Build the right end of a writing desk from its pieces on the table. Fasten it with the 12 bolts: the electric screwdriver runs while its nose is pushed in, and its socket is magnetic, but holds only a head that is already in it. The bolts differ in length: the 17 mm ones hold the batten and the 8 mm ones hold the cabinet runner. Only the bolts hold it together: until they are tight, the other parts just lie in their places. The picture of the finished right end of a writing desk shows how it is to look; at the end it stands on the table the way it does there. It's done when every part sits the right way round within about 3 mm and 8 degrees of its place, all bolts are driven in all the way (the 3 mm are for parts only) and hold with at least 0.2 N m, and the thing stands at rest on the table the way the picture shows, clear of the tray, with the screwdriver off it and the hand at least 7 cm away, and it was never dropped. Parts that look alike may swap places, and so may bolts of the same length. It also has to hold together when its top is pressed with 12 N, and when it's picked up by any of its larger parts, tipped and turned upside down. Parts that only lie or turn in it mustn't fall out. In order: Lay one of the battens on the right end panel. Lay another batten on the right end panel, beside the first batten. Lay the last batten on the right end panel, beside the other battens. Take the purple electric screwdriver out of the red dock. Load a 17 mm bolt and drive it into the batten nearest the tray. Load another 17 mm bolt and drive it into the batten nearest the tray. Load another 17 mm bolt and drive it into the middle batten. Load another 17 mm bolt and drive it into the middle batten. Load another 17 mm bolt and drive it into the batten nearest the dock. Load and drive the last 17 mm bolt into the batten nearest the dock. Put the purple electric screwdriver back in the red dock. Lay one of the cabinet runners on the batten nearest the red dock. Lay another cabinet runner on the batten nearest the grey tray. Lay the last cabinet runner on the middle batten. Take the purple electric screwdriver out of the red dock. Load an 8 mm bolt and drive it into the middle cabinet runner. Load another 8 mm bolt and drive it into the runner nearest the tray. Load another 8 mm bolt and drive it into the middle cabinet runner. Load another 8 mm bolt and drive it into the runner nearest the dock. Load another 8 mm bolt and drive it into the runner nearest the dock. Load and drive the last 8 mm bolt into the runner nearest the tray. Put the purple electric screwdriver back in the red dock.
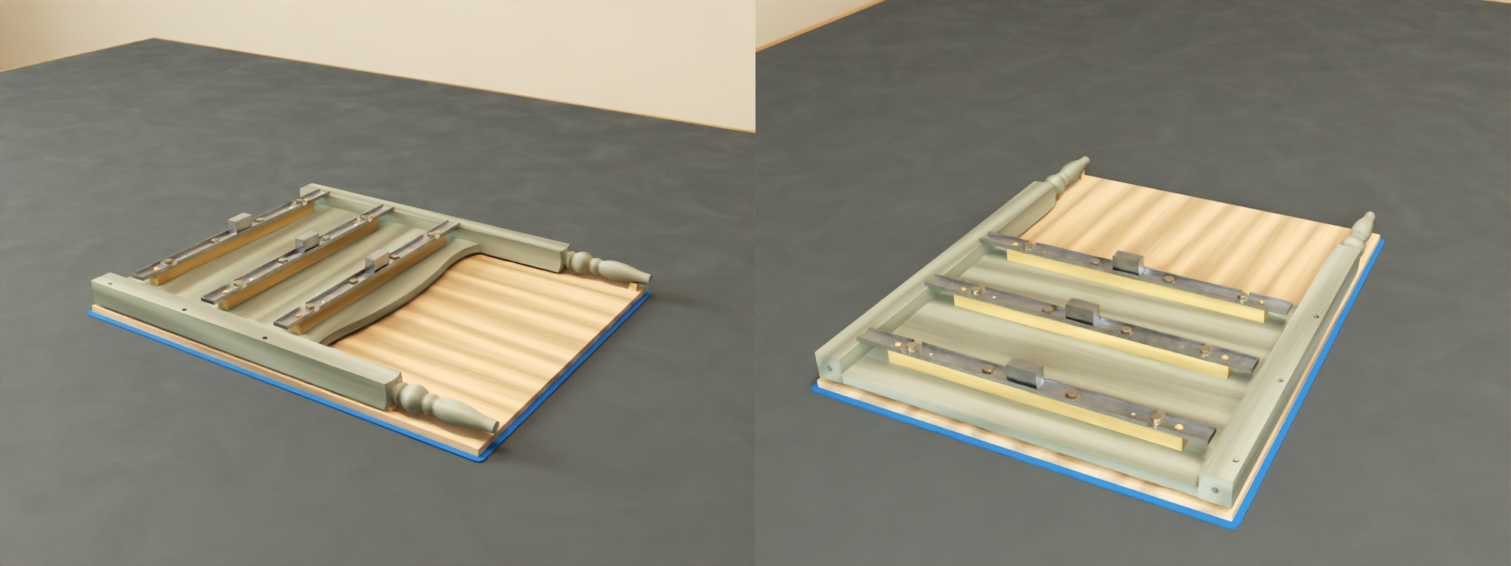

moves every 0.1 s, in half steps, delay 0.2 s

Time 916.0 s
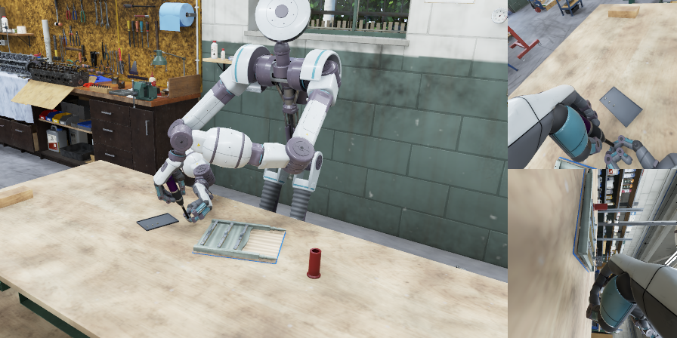C519 R438701669442553438563482425000t525550634i528565635m509555584e410651825 L427669660532590530584459536023t522470653i534428654m509425654e544629669

L500500500488464488500
L500500500492476494500
L499500502499502502500
L501498503506524507500
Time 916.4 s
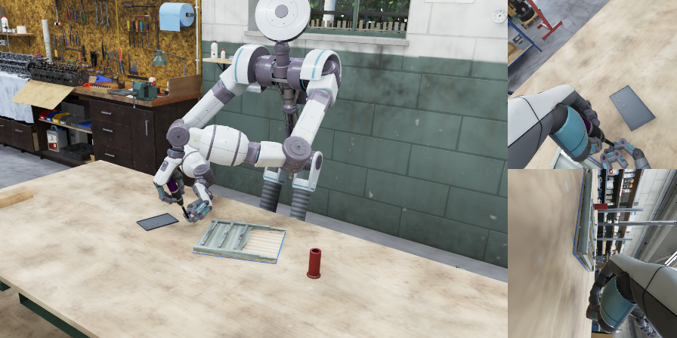C519 R438701669441553438563482425000t525550634i528565635m509555586e410651825 L427669660531590530568457559023t522470653i534428654m509425654e541629670

L501498503511534509500
L502498501512534512500
L502500501512534512500
L502500501509528509500
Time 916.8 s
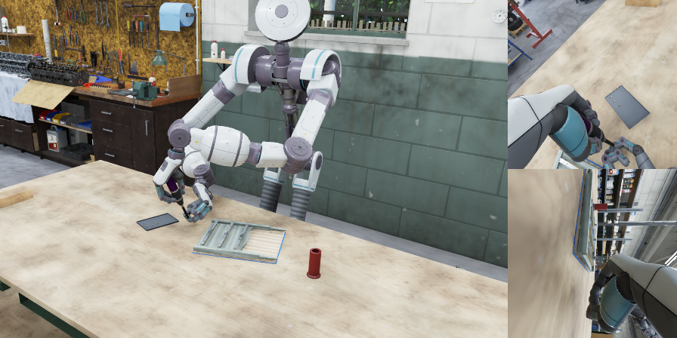C519 R438701669442553438563482425000t525550634i528565635m509555586e410651825 L427669661532590529581458541023t522470653i534428654m509425654e543629670

L502500501506516505500
hold
hold
hold
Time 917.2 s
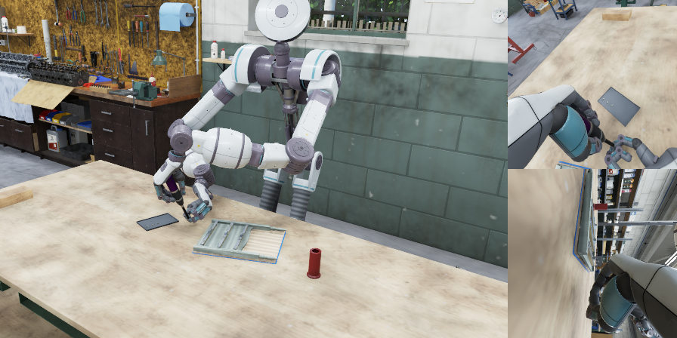C519 R438701669442553438563482425000t525550634i528565635m509555586e410651825 L428669661532590529588461527023t522470653i534428654m509425654e544630670

hold
L499500502t504463487
Rt500504497 Le469570569
L500498500498496499500
L500500504497490497500e490522522
L496484494492482494500e503476479
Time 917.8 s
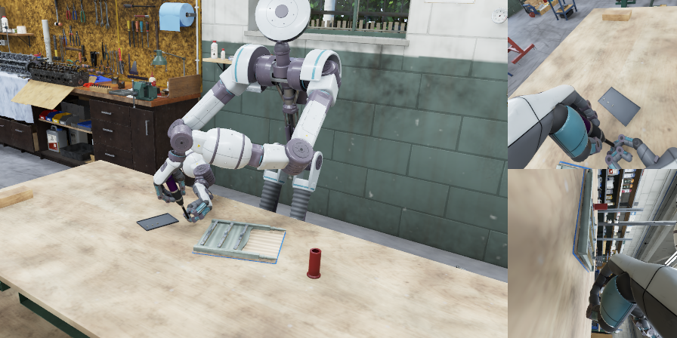C519 R438701669442553438563482425000t525550634i528565635m509555586e410651825 L427669661531590530588461527023t521470653i534428654m509425654e540639678

L498486495491474491500e502468477
L498488495490470489500e501466474
L494482495489470491500i496516493e495466478
L492484494491470491500e488470483
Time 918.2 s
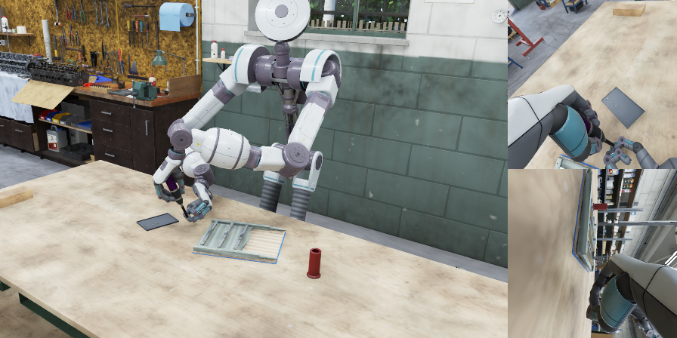C519 R438701669442553438563482425000t524550633i528565635m509555586e410651825 L427668660531590529580458543023t522470653i534428654m509425654e540633674

L490482493493474492500e486464483
L490480489494482495500e486464483
L491482487495490496500
L493490492
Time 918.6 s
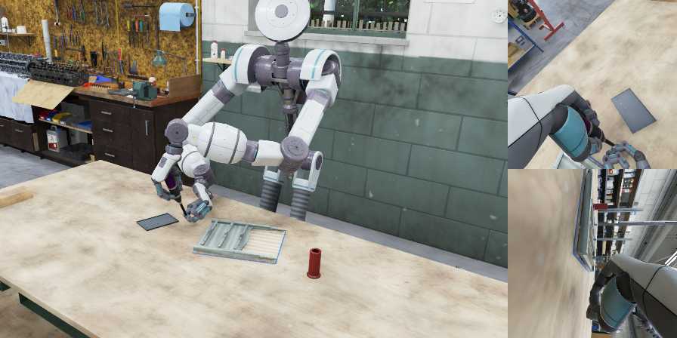C519 R438700669441553438563482425000t524550633i528565635m509555586e410651825 L425664659531590530567457560023t522470653i534428654m509425654e538626670

L495492498
hold
hold
hold
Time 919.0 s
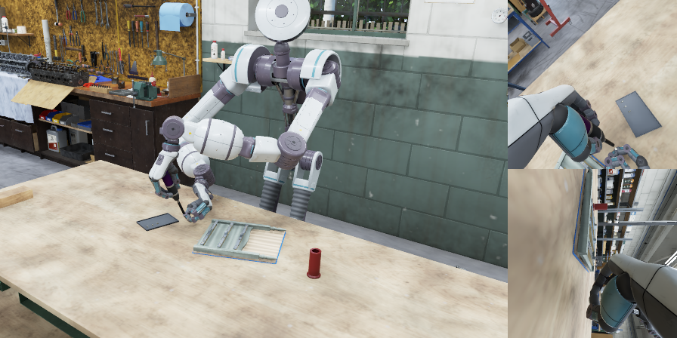C519 R438701669442553438563482425000t524550633i528565635m509555586e410651825 L424663657532590530565457563023t522470653i534428654m509425654e536624670

hold
hold
Li497516494
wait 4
L504504502
L508510506
L512516508
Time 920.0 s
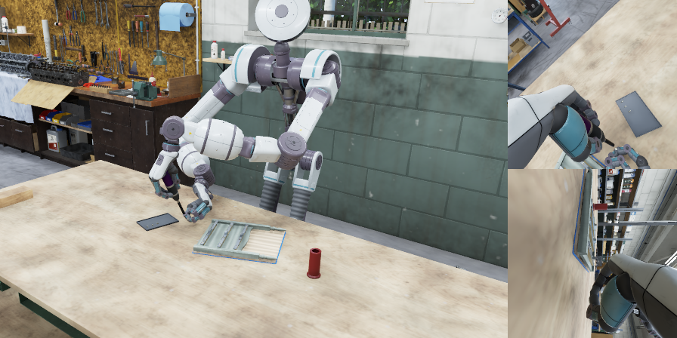C519 R438701669442553438563482425000t524550633i528565635m509555586e410651825 L424663657532590529565457563023t522470653i534428654m509425654e536625670

L514518508
L510516507
L506514505
R500498500 L505508504
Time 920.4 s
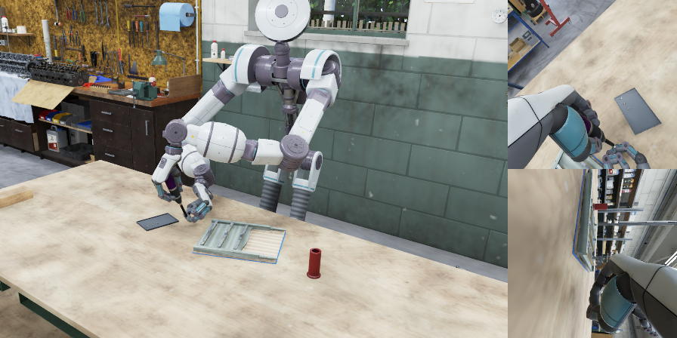C519 R438701669442553438563482425000t524550633i528565635m509555586e410651825 L427667659532590529565457563023t522470653i534428654m509425654e539627670

L504508502
L502504501
L502502501
hold
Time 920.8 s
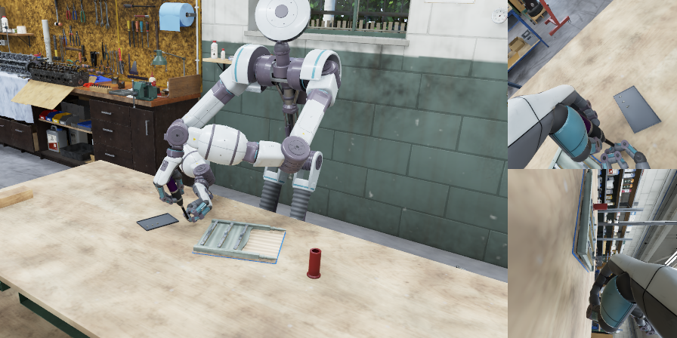C519 R438701669442553438563482425000t524550633i528565635m509555586e410651825 L427669659532590529565457563023t522470653i534428654m509425654e540629671

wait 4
Rt500505497
L499500502
L500500500502504501500
L500500500506516505500
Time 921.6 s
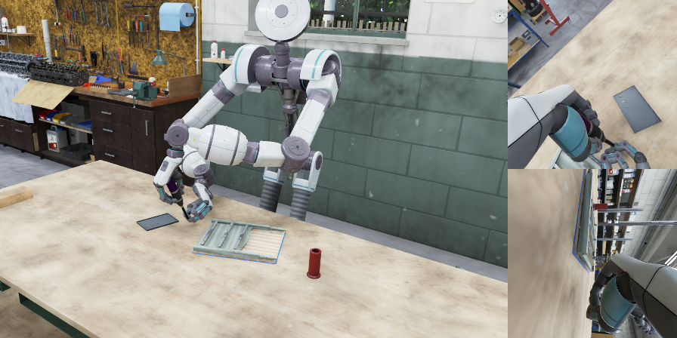C519 R438701669442553438563482425000t524550633i528565635m509555586e410651825 L428670659532590529565457563023t522470653i534428654m509425654e540629671

L503498499508528510500
Ri500498499 L504498502510534511500
L505498504512534512500
L501498507512534512500
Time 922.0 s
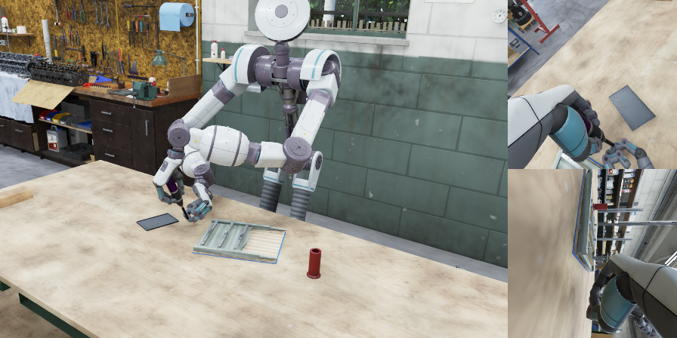C519 R438700669442553438563482425000t524550633i528565635m509555586e410651825 L428669659532590529577458548023t522470653i534428654m509425654e543629670

L499498506513534510500
L498498505513534510500
L496500505513534510500m498520489
Ri500499500 L497502503513534510500
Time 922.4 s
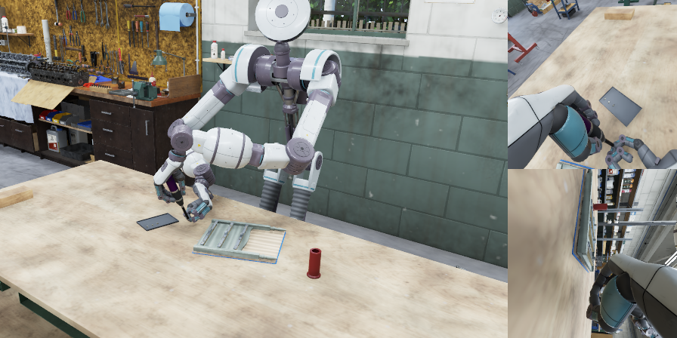C519 R438700669442553438563482425000t524550633i528565635m509555586e410651825 L427669660531591528589462523023t521470653i534428654m509425654e544630670

L498500499513534510500
L501500498512534512500
L501500498512534512500
L503498499510532511500
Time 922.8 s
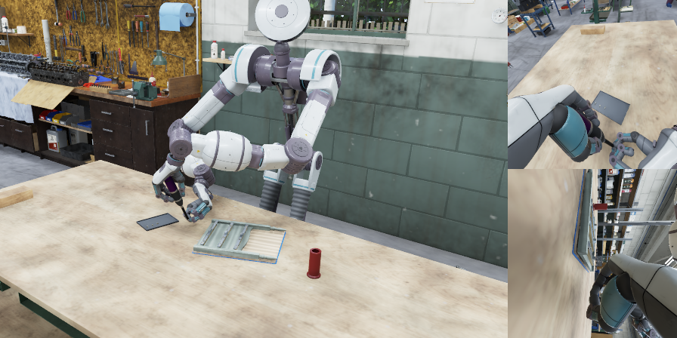C519 R438700669442553438563482425000t524550633i528565635m509555586e410651825 L427669660532591527594467500023t521470653i534428654m509425654e542630670

Ri500498499 L504496502507524508500
L504498502500500500500
Ri500497499 L502498501493478492500
Rt500506497m500500499 L500498500490466489500
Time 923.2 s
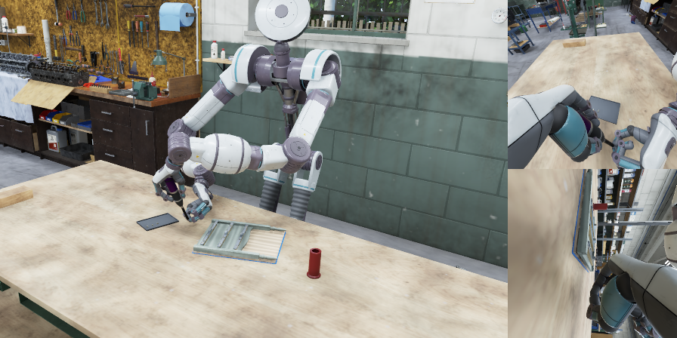C519 R438700669442553438563482425000t524550633i528565635m509555586e410651825 L428669660531591527595474481023t521470653i534428654m508425654e541629671

R500500500 L500500500489464491500
Rt500504497i500498499 L500502500489466491500
L500500500490466489500
Rm500500501 L500500500488466488500
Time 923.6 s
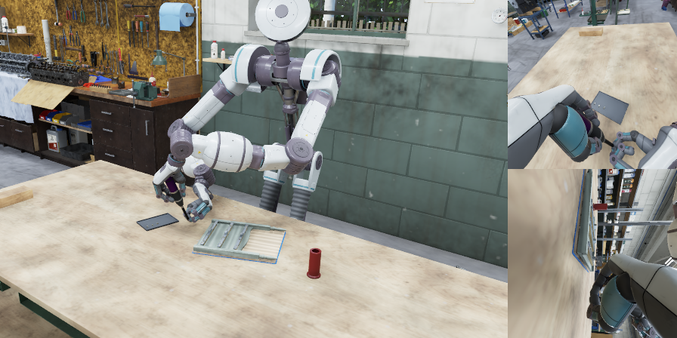C519 R438701669442553438563482425000t524550633i528565635m509555585e410651825 L428670660531591528594466507023t521470653i534428654m508425654e543630670

L500500500488466488500
Rt500505497 L500500500490466489500
Ri500499500 L501500498490464489500
L502500501488464488500
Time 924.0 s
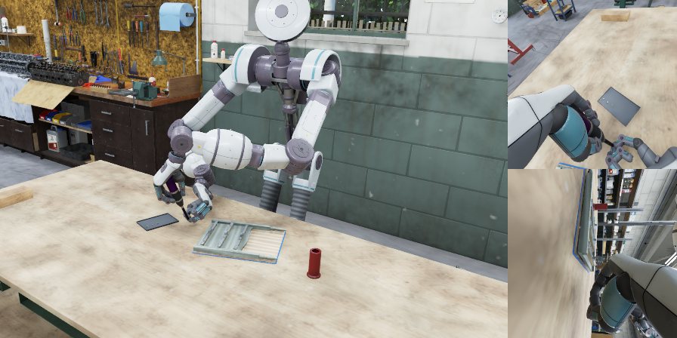C519 R438701669442553438563482425000t524550633i528565635m509555586e410651825 L427670660531590529586460532023t521470653i534428654m508425654e543631670

L500498500488466488500t503464488
L500498500488466488500
Ri500498500 L502500501491474491500
Rt501505497 L501500503498500499500
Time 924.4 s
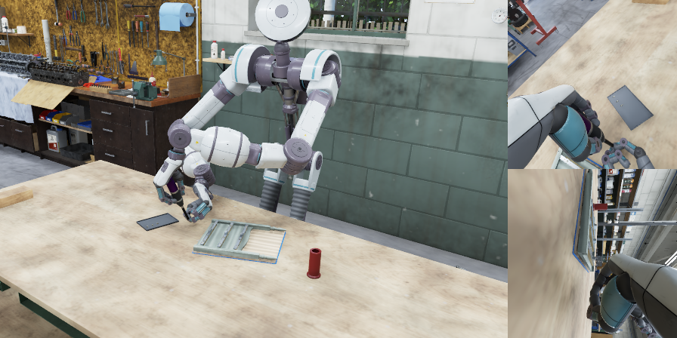C519 R438701669442553438563482425000t524550633i528565635m509555586e410651825 L428670659531590530570457556023t521470653i534428654m508425654e541630671

L501500503506524507500
Ri500499500 L501498503511534509500
Ri500498500 L501498503513534510500
L499498502512534512500
